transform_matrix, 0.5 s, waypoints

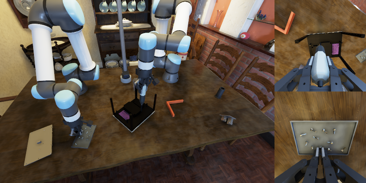R 501 -345 791, -3 -8 -100, 96 -28 -1, 5. L 423 56 988, -2 -4 -100, 50 -87 3, 32. Camera 957 -89 1446, -74 15 -66, 20 98 0
right matrix: 0.277 0.960 -0.028 0.501 0.957 -0.279 -0.078 -0.345 -0.082 -0.006 -0.997 0.791; gripper: 0.005
left matrix: 0.866 0.499 -0.017 0.423 0.499 -0.866 -0.040 0.056 -0.034 0.026 -0.999 0.988; gripper: 0.032

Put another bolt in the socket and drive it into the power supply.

right matrix: 0.278 0.961 -0.012 0.500 0.960 -0.278 -0.025 -0.347 -0.027 -0.005 -1.000 0.789; gripper: 0.008
left matrix: 0.866 0.499 -0.017 0.424 0.498 -0.866 -0.039 0.056 -0.034 0.025 -0.999 0.988; gripper: 0.023
